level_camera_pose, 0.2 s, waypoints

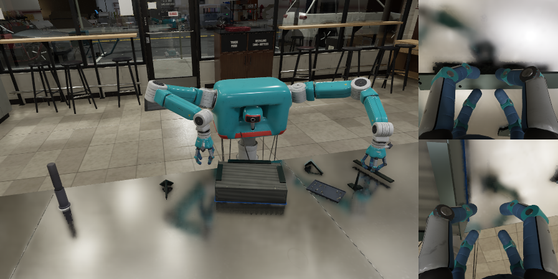R -39 664 1111, 0 100 0, -67 0 74, 46, tips 0 -29 123, 30 0 123, 0 30 123, -30 0 123. L 795 762 1155, 0 100 0, 92 0 -38, 32, tips 0 22 121, 24 0 122, 0 -23 121, -22 0 121. Base. Camera 793, -1 45 89, 100 3 0
R490666528500600500433500574046t500500500i500500500m500500500r500500500 L699691539500600500592500462032t500500500i500500500m500500500r500500500 B500500500

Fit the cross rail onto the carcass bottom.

Ri501500500m500501500 L699688538500600500592500462017t500491496i483500492m500516492r516500493
